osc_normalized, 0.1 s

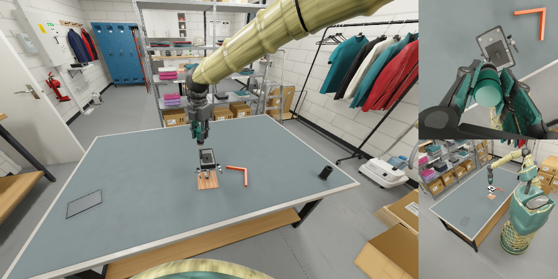R 638 159 353, 1 0 -100, -39 -92 -1, 32. Base. Head 11 36. Camera 135 17 708, 79 16 -59, 20 -98 0

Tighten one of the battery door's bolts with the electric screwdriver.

[0.000, 0.000, 0.000, 0.000, 0.000, 0.000, 0.82, 0.000, 0.000, 0.000, 0.000, 0.000]
